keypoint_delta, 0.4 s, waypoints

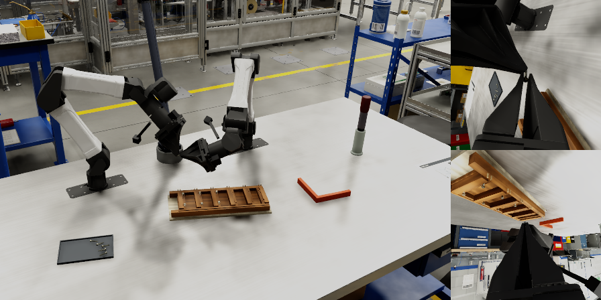R -147 741 1345, 65 72 -22, 19 12 97, 2. L -120 744 1342, -91 40 -10, 34 87 34, 7. Camera 873, 1 48 88, 100 -2 0

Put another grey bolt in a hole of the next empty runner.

R500501500497497485503501515 L499500500498496499502504502
